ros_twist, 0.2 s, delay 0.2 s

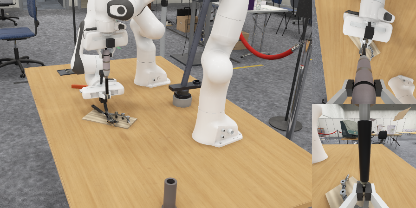R 419 29 871, 0 100 -2, 100 -1 -1, 4. L 421 39 1075, 0 -1 -100, -98 -18 0, 32. Camera 856 1509 1522, -39 -83 -41, -91 41 4

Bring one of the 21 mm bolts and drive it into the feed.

right_twist: {linear: {x: 0.000, y: 0.000, z: 0.000}, angular: {x: 0.00, y: 0.00, z: 0.00}}
right_gripper: {position: 0.000}
left_twist: {linear: {x: -0.001, y: 0.001, z: -0.016}, angular: {x: 0.00, y: 0.00, z: 0.00}}
left_gripper: {position: 0.000}
